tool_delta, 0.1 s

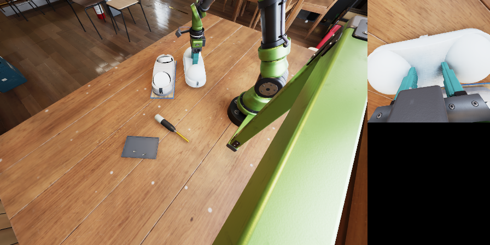R 62 448 650, 0 100 0, 8 0 -100, 51. Camera 527, 0 88 47, 100 0 0

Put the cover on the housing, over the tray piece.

R500500494500500500511
